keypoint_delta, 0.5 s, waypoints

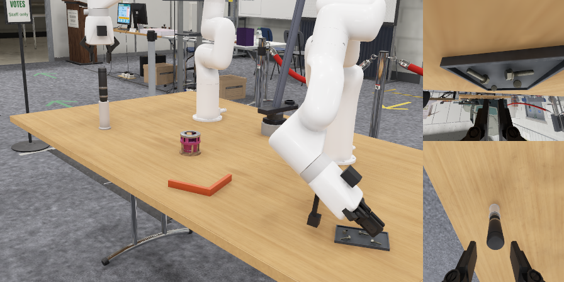R -411 235 1818, 0 100 -1, 91 0 41, 50. L 350 461 935, 70 62 -36, 45 1 89, 13. Camera 510, 1 29 96, 100 -2 0

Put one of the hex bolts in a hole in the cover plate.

R500500500 L502518500501501505497501497
